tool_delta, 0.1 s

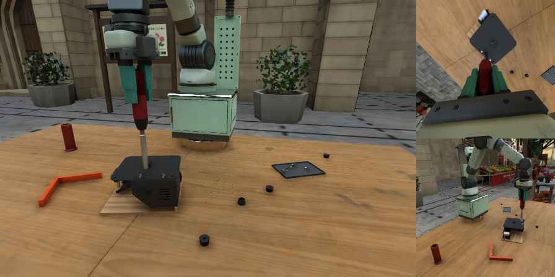R -148 67 481, 0 100 0, 53 0 85, 30. Camera 353, 0 32 95, 100 0 0

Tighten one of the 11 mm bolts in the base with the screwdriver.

R500500499500500500470
